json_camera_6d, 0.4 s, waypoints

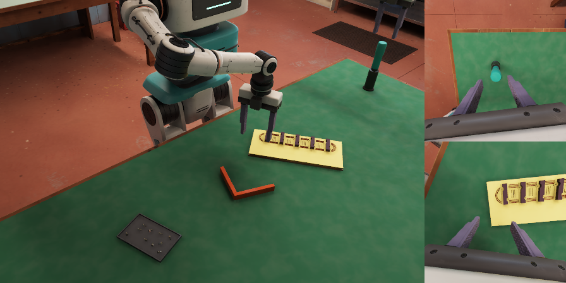R 146 -27 1268, -2 78 63, 89 29 -34, 80. L 678 -427 1491, -1 78 63, 74 44 -52, 64. Base. Camera 854, 1 -78 -63
{"right": {"position": [0.146, -0.027, 1.268], "rotation": [0.449, -0.557, 0.699, 0.893, 0.293, -0.341], "gripper": 0.080}, "left": {"position": [0.678, -0.427, 1.491], "rotation": [0.677, -0.458, 0.576, 0.736, 0.435, -0.519], "gripper": 0.064}, "base": [0.000, 0.000, 0.000]}

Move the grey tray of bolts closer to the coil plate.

{"right": {"position": [0.086, 0.015, 1.215], "rotation": [0.713, -0.430, 0.553, 0.701, 0.460, -0.545], "gripper": 0.126}, "left": {"position": [0.678, -0.427, 1.490], "rotation": [0.677, -0.458, 0.576, 0.736, 0.436, -0.519], "gripper": 0.064}, "base": [0.000, 0.000, 0.000]}
